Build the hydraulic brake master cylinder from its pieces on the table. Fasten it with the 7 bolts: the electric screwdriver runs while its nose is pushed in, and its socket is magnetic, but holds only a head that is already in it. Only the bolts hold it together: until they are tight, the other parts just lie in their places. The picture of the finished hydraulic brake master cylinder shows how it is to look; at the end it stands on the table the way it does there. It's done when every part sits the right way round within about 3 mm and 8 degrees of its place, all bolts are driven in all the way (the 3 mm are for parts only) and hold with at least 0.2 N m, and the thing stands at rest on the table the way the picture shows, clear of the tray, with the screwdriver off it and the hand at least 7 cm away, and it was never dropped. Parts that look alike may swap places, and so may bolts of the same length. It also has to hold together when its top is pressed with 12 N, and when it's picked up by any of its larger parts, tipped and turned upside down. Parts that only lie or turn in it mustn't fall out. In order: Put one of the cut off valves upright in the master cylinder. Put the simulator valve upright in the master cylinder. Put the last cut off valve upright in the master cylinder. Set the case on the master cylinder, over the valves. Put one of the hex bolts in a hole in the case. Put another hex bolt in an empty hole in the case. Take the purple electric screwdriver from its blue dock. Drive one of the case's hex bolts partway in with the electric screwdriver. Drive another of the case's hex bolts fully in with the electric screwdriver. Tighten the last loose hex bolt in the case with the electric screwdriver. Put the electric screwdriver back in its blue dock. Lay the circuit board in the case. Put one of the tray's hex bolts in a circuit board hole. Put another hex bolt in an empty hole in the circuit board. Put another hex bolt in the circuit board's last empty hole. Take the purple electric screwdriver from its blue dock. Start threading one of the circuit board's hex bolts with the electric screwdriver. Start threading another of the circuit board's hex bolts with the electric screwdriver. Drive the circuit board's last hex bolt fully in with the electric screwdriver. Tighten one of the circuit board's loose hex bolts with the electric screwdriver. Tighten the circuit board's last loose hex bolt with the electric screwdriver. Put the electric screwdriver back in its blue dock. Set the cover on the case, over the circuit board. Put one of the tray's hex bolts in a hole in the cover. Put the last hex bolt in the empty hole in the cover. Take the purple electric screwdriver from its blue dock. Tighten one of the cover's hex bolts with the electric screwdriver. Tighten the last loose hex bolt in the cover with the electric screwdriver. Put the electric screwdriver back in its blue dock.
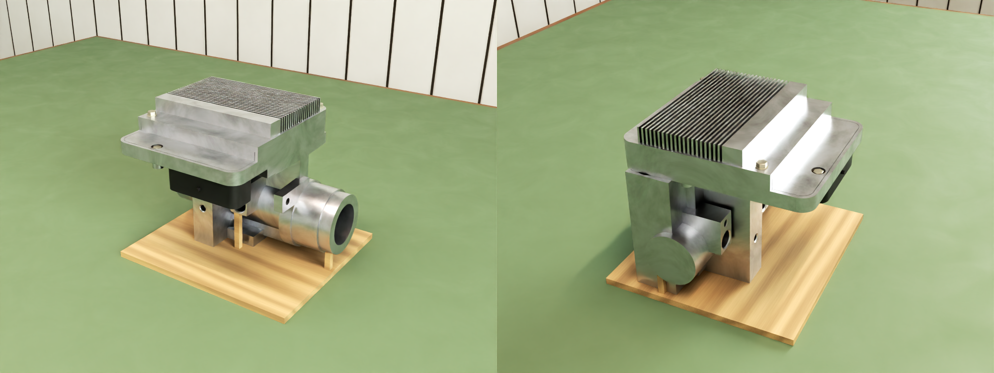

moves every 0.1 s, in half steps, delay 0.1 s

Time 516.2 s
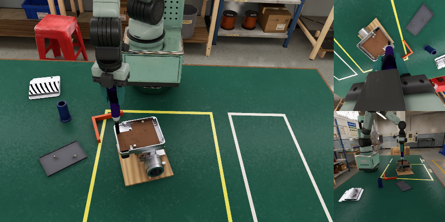C544 R468650412500600500401500517035e467545479

hold
hold
hold
hold
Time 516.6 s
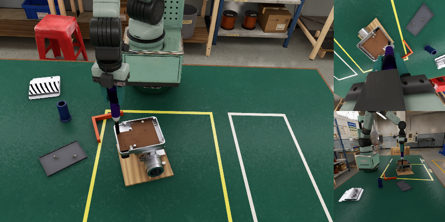C544 R468650412500600500401500517035e467545479

hold
hold
hold
hold
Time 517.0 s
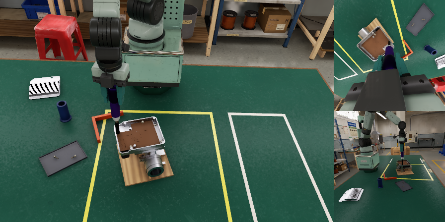C544 R468650412500600500401500517035e467545479

hold
hold
hold
hold
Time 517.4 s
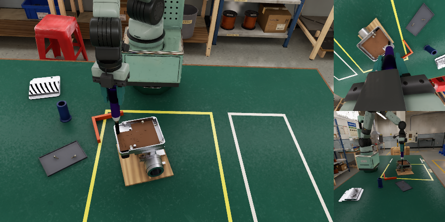C544 R468650412500600500401500517035e467545479

hold
hold
hold
hold
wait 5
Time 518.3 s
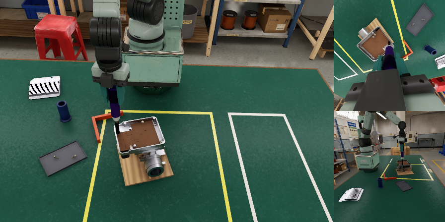C544 R468650412500600500401500517035e467545479

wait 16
R501498503
R501484503
R504472495
R513466484
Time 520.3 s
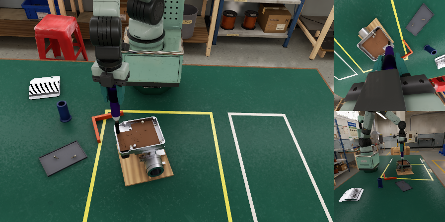C544 R468649412500600500401500517035e467544480

R527474466
R542484446
R550494439
R546506448
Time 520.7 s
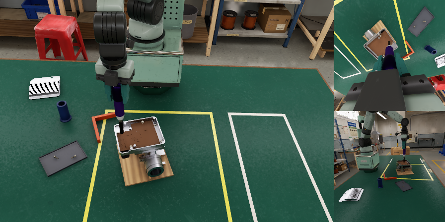C544 R473643405500600501401500517035e469546476

R532512466
R513516484
R504514495
R500508500
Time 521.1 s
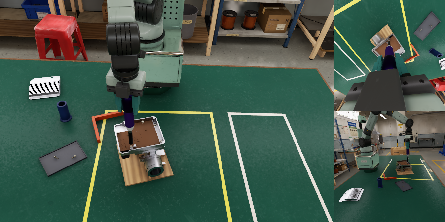C544 R480646397500600501401500517035e471550469

hold
hold
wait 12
R500500500
R501502498
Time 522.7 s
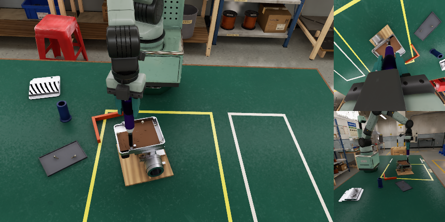C544 R480647397501600501401500517035e471551469

R499502497
R500500496
R501502498
R502504501
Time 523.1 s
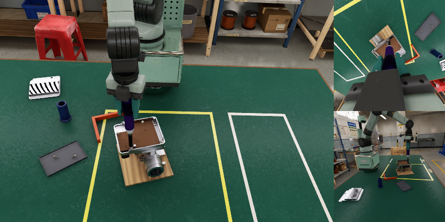C544 R480647397501600501401500517035e471551468

R499504502
R498504499
R498504499
hold
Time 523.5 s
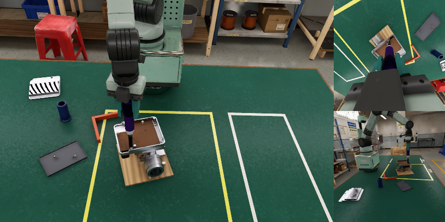C544 R480649397500600501401500517035e471552468

R499504502
R501506503
hold
R500506500502500501500
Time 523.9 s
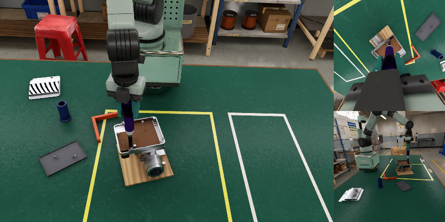C544 R480649397500600501401500517035e471552468

R499508502
R499508502
hold
hold
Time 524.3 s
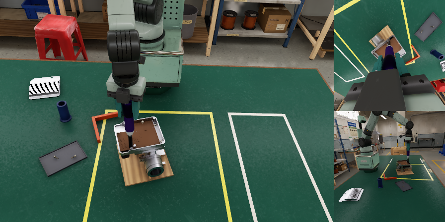C544 R480649397500600501401500517035e471552468

hold
hold
hold
hold
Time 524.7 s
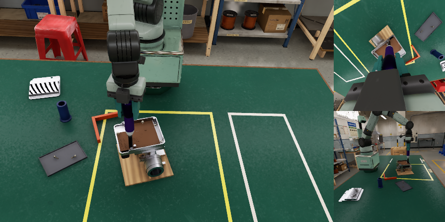C544 R480649397500600501401500517035e471552467

R499506502
hold
hold
hold
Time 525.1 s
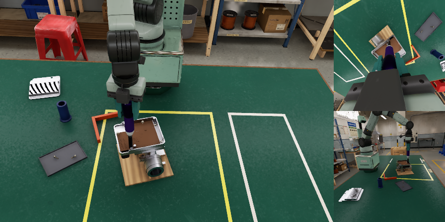C544 R480649397500600501401500517035e471552467

hold
hold
hold
hold
